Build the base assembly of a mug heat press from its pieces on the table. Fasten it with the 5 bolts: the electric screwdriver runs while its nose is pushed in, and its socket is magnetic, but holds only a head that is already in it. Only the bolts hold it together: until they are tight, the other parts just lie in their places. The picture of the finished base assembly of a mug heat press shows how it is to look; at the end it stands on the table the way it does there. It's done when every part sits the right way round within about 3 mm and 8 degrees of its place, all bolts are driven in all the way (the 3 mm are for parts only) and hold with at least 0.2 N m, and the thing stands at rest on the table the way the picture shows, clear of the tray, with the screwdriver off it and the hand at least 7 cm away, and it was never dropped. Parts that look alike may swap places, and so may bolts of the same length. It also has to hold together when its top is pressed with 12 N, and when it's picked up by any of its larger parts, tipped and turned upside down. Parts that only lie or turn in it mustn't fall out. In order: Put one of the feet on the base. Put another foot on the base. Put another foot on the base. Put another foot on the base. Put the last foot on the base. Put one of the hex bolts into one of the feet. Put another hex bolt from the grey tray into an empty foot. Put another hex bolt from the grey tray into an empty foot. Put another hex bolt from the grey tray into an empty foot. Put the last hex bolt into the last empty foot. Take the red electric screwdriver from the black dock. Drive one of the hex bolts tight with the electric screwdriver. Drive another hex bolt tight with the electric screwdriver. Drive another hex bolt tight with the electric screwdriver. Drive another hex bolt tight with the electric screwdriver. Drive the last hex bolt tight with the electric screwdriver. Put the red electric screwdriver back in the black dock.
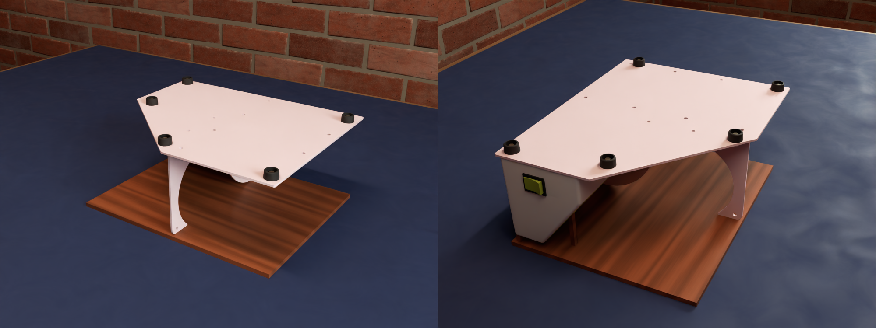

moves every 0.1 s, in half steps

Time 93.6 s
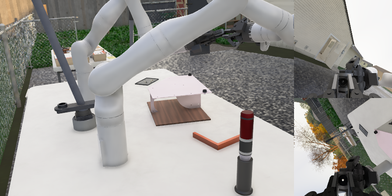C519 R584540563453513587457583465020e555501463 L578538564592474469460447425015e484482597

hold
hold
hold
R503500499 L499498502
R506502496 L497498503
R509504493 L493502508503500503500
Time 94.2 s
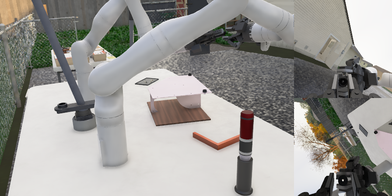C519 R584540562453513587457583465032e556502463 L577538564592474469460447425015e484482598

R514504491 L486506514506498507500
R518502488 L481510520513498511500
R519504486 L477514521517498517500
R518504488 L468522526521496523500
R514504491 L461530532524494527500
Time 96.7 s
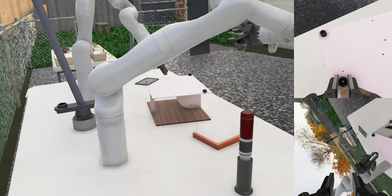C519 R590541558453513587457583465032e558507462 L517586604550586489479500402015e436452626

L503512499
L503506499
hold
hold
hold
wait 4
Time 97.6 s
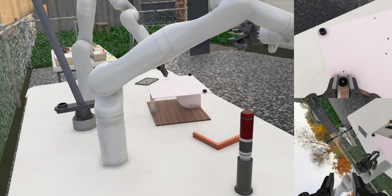C519 R590541558453513587457583465032e558507462 L518588603550586489479500402015e438452625

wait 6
L505500498
L510502496
L517504494
L521506495498500499500
L517506496
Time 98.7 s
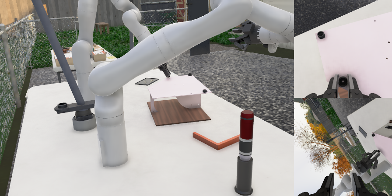C519 R590541558453513587457583465032e558507462 L521589602550586489479499402015e441453625

L507506498
hold
hold
L500500500
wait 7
L500506500
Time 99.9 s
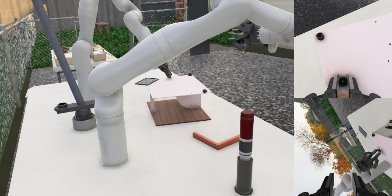C519 R590541558453513587457583465032e558507462 L522590602550586488479499402015e443454625

L500510500
L498510499
hold
hold
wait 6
L498504499500500500516
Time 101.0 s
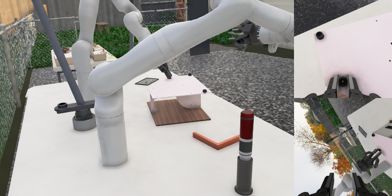C519 R590541558453513587457583465032e558507462 L522591602551585488479499402015e444454624

hold
hold
hold
hold
L502494501
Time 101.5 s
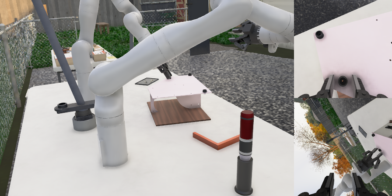C519 R590541558453513587457583465032e558507462 L522591602551585488479499402032e444454623

L502488501
L502474501
L498466499
L500466500
L500478500
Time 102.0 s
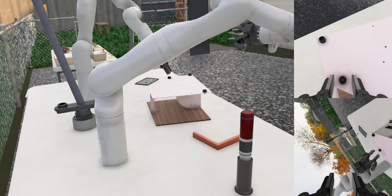C519 R590541558453513587457583465032e558507462 L522585602551585488479499402032e437452627

L500490500
hold
hold
hold
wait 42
L499500502500500500509
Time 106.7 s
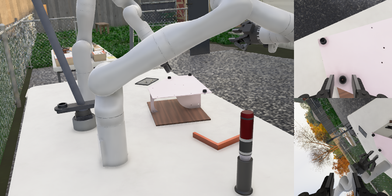C519 R590541558453513587457583465032e558507462 L522583602551585488479499402032e436452627

L497498512500498500500
L493496523500494500500
L485492543500488500500
L475490563500482500500
L470486581500478500500
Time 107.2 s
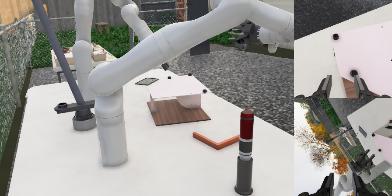C519 R590541558453513587457583465032e558507462 L519582611552585493487499401041e431451629

L468484593500476500500
L463486599500474500500
L461490599499474502500
L460496600501472503500
L462500601502472501500
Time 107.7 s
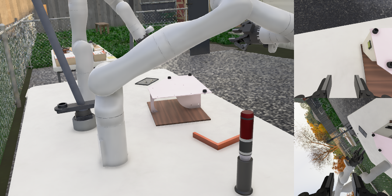C519 R590541558453513587457583465032e558507462 L511579634552586503508499400041e418450629

L461504603500474500500
L462504606500474500500
L459506613502472501500
L463508610502472501500
L463510604500472500500
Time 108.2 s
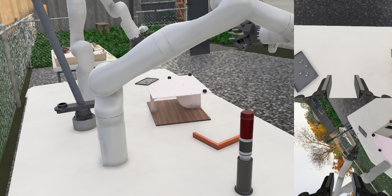C519 R590541558453513588457583465032e558507462 L501580664549586517535499406041e417450630

L461514605500472500500
L458516602502472501500
L459516602502474501500
L462516601502474501500
L464518597500474500500
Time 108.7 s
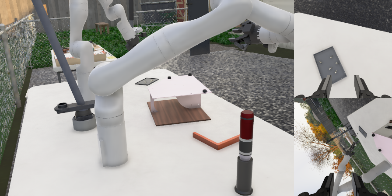C519 R590541558453513587457583465032e558507462 L491584691543586529557499418041e421451639

L464520597500472500500
L465522600502472501500
L463526599501474503500
L463528599500474500500
L464528597500474500500
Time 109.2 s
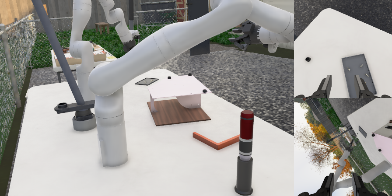C519 R590541558453513587457583465032e558507462 L481590718534586538575499434041e427455655

L465530594502474501500
L466534592502476501500
L465540589500476500500
L465544583500476500500
L471548574502480501500
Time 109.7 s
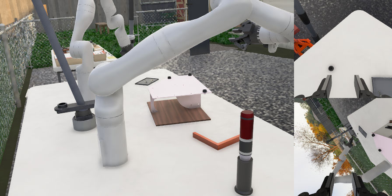C519 R590541558453513587457583465032e558507462 L472600743525586545588499453041e432462673

L477548558502486501500
L486544540502490501500
L496534520500494500500
L500526506
L500512500
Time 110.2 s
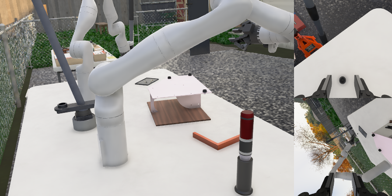C519 R590541558453513587457583465032e558507462 L469611752520586546592500461041e434470686

L501504498
L500500500
hold
hold
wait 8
L500506500
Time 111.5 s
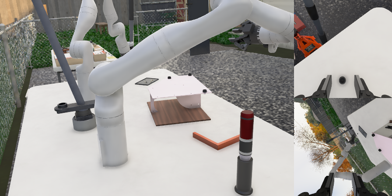C519 R590541558453513587457583465032e558507462 L469611752520586547592500460041e434471686

L500512500
L498522499
L497526501
L498532499
L501534498
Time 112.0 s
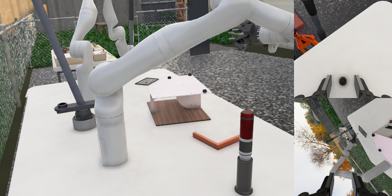C519 R590541558453513587457583465032e558507462 L469618752520586546592500460041e432475692

L501528498
L498522499
L497514501
L498510499
hold
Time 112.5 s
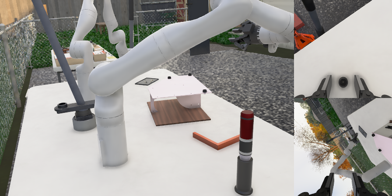C519 R590541558453513587457583465032e558507462 L468623752520586547592500460041e431479697

L500502500
L500502500500500500460
hold
hold
hold
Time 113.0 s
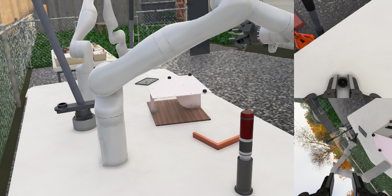C519 R590541558453513587457583465032e558507462 L469623752520586547592500460016e431479697

hold
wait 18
R499500497500500500508 L500498500
R496496488498502499500 L500492500
R491492473493506497500 L501482498
R483486450487510495500 L504472491500502500500
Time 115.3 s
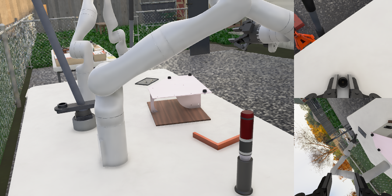C519 R589540555455515588457583464040e556503460 L469621752520586547592500460016e431478696

R475484434483514493500 L508462480499508502500
R475480417480518490500 L514456465499514504500
R472476409477518489500e406398467 L524454451499520504500
R469474406475518488500 L535456434499528504500
R466474407475518488500 L539458423499532504500
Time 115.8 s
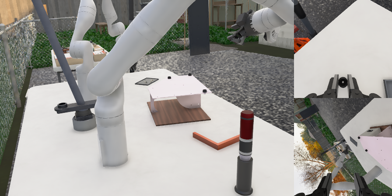C519 R581535534472535589457579456040e534478449 L473610741525587543585501447016e431468683

R467480405474518490500 L543458418497534503500
R467484405476518490500 L543460418496534505500
R467498403475520492500 L543462418496534505500
R466508401473520492500 L539466417497534503500
R466512402472520493500 L534470414497534503500
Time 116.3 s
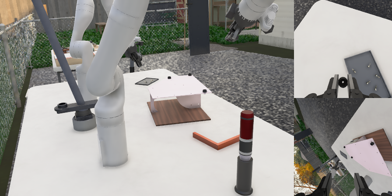C519 R573533507492556582455571447040e507461448 L484599718534589531564503423016e430459666

R466510402472520493500 L535472413497536503500
R466512402472520493500 L531476411497536503500e487482458
R466512401474520494500 L528478412497534501500
R466516401474520496500 L527478410497534501500
R468522401474520496500 L526478412497536501500
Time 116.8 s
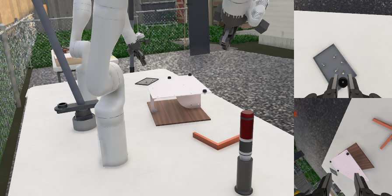C519 R563536480511574566447561441040e486453454 L491593694540590518536503407016e426454655

R469524406473520498500 L528476414497536501500
R467530403473520498500 L525478415497536501500
R465530404473520498500 L522482412497534501500
R464532402473522498500 L518482410497534501500
R466532402473520498500 L516482410497536501500
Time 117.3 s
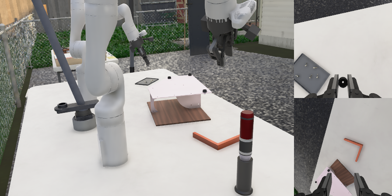C519 R555543456522586546438549439040e474451460 L497588673542591504507502400016e422452646

R467532403472520500500 L516482410496536499500
R471536405474522500500 L516482412496536499500
R472542407474522500500 L514484415498536499500
R470546408473520502500 L513486413496534499500
R468544412473520502500 L509490411496534499500
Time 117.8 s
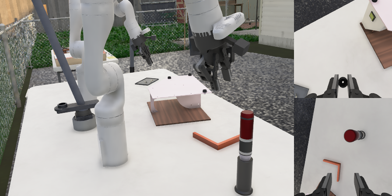C519 R545554428529594517425534443040e469450463 L500583647541591488471500404016e419451640

R467546409474520500500 L506492410496536499500
R469546410476520501500 L505492412496536499500
R466548411475522503500 L504492413496534499500
R467552416475520503500 L504494413496534499500
R469556417475520503500 L502494413497534497500
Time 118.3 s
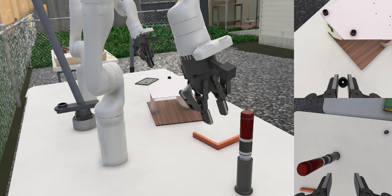C519 R536567404528596491415521452040e470450462 L501580624535590473442499419016e420451640

R472558420477518504500 L499494411497536497500
R473562422477518504500 L496498412497536497500
R473568422477518504500 L495502416496534499500
R474570425479518505500 L492504417494534498500
R475570423479518505500 L492504417495534496500
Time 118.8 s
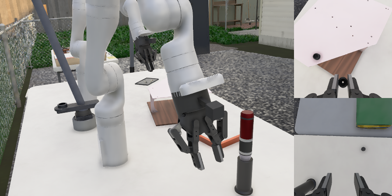C519 R527583382521593469407509464040e480452452 L499580601527588461419499442016e427452644

R475570423479518505500 L492504417495534496500
R475572428481516505500 L493508420495532496500
R477572433481514505500 L495516431497528497500
R482570443483514504500 L497520443497522497500
R487562458487510501500 L500524461498514499500
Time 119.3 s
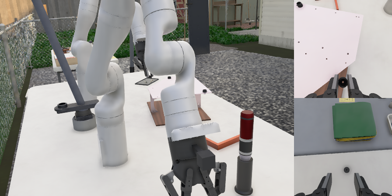C519 R521600365512587453403501476040e499461436 L498583583518586453407500464016e441456649

R493550476491506501500 L501524477498506499500
R496538490 L503520488498502499500
R501526496 L502512494
L503506499
hold
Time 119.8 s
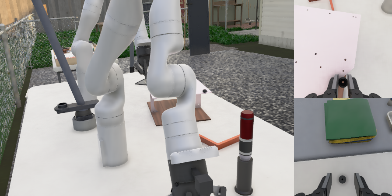C519 R519610360510585448402499480040e507467428 L498588578516586451405500469016e449458650

hold
hold
hold
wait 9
L502500494
L503502486503500499500
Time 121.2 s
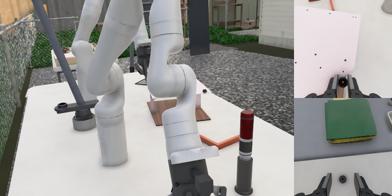C519 R519610360510585448402499480040e507467428 L498588577516586451405500469016e449458650

L506506481
L507506477503500499500
L507506483
L504506491
hold
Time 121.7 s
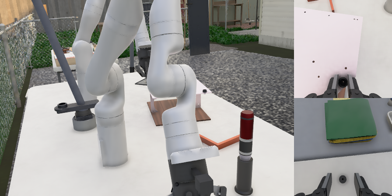C519 R519610360510585448402499480040e507467428 L500590573516586452405501469016e452459645

hold
L498500499
hold
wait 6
L500504500
L500508500
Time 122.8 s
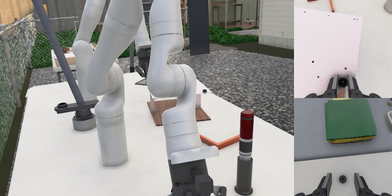C519 R519610360510585448402499480040e507467428 L500590573516586452405501469016e453459645

L498510499
hold
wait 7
L500504500500500500516
hold
hold
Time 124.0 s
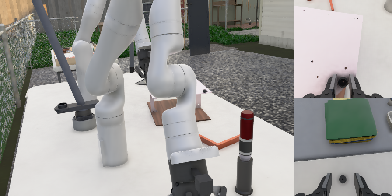C519 R519610360510585448402499480040e507467428 L500591573516586452405501469032e454459646

hold
hold
L498496499
L498488499
L502476501
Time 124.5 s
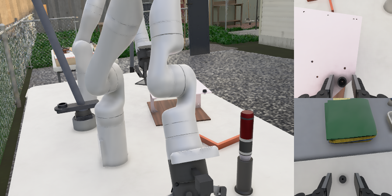C519 R519610360510585448402499480040e507467428 L499590573516586452405501469032e453459646

L504466501
L502468501
L499476497
L501486498
hold
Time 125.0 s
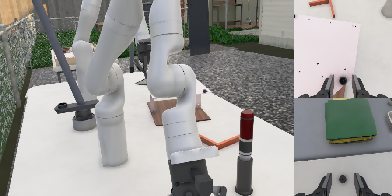C519 R519610360510585448402499480040e507467428 L500583573516586452405501469032e445456644

hold
hold
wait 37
R500502500
R500506500
R499510502
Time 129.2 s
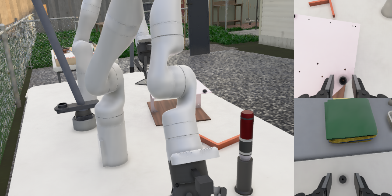C519 R519611360510585448402499480040e507468428 L500583573516586452405501469032e446456644

R501518503
R501526503
R501532503e529524481
R499532502
R501530503
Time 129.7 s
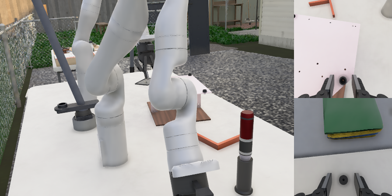C519 R520618361510585448402499480040e512473423 L500583573516586452405501469032e446456644

R497524501
R500514500
R500508500
hold
hold
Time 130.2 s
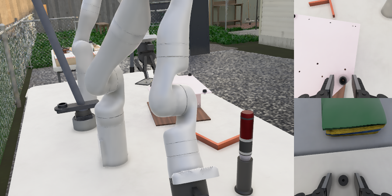C519 R520622361510585448402499480040e514476420 L500583573516586452405501469032e446456644

hold
R500500500500500500460
hold
hold
hold
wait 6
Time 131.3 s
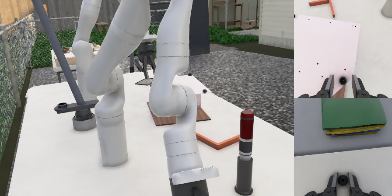C519 R520622361510585448402499480016e514476420 L500583573516586452405501469032e446456644

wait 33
R500498500
R500490500 L501494498499496502500
R502480501 L501488496498492506500
R501466509503502499500 L503480493496488511500
R498454521507502498500 L504472489492484514500
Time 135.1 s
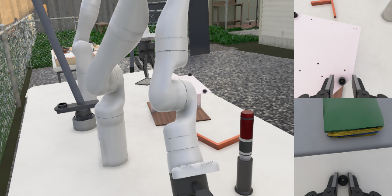C519 R520618362510585449402500480016e512472424 L500581572515586452407496464032e444456643

R499440536513504494500 L506464485491480518500
R500434554518506492500 L505462483490476520500
R501430567522506489500 L505460483489474522500
R500432575524506488500 L507460483489476522500
R499432579527508487500 L507460481489476522500
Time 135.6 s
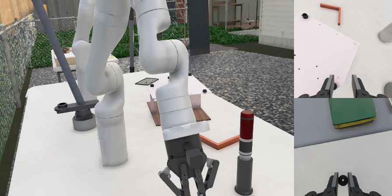C519 R519600376515591462402510486016e489457439 L501570567511584447419476446032e441454641

R501432580529508488500 L506462481489476522500
R502432582528508490500 L508464480487476521500
R503434585530508490500 L510466480487478521500
R503436585531508493500 L510466480487478521500
R504438583533508494500 L510466480487478521500
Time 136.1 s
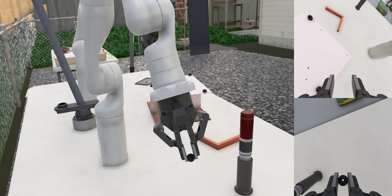C519 R519583399522596483402522498016e470450458 L503560562507580440440456434032e440454640

R501440589532510495500 L508468480487478521500
R501438591532510495500 L509468478487478521500
R501438591533508498500 L509468478486478520500
R501440591535508499500 L511468478486478520500
R500442592536510501500 L510468480485478522500
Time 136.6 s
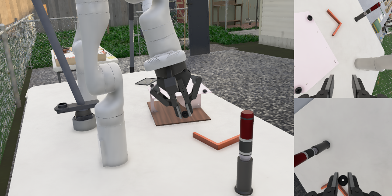C519 R519567423525597508404523513016e461450472 L506551556506573432464438430032e441454640

R501444595535510503500 L513468479485478522500
R501446595535508505500 L513468477485480522500
R500446597536508508500 L511466477484480519500
R499444594536508508500 L511466477484480519500
R500444592535506510500 L514466480483480521500
